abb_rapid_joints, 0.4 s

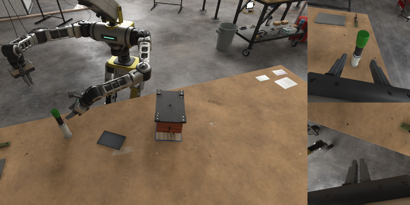R joints 94 42 -81 67 -91 102 -45, 548 -305 271, 0 0 -100, 94 -35 0, 8. L joints 79 24 -83 63 -67 44 -43, 625 4 209, 31 -73 -61, -92 -39 0, 60. Torso joints 406. Base. Camera 1119 653 960, -67 -23 -71, -32 95 0
T_ROB_R: MoveAbsJ [94.3,42.1,-81.3,67.2,-91.3,101.9,-44.6], vmax, fine, tool0;
T_ROB_R: g_MoveTo 7.7;
T_ROB_L: MoveAbsJ [79.3,23.6,-83.0,63.4,-67.4,43.7,-42.6], vmax, fine, tool0;
T_ROB_L: g_MoveTo 60.0;
Set_torso [405.9];
Set_base [0.0,0.0,0.0];

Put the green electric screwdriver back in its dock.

T_ROB_R: MoveAbsJ [94.3,42.1,-81.3,67.2,-91.4,101.9,-44.5], vmax, fine, tool0;
T_ROB_R: g_MoveTo 8.8;
T_ROB_L: MoveAbsJ [79.5,24.4,-82.7,64.0,-67.1,44.2,-42.6], vmax, fine, tool0;
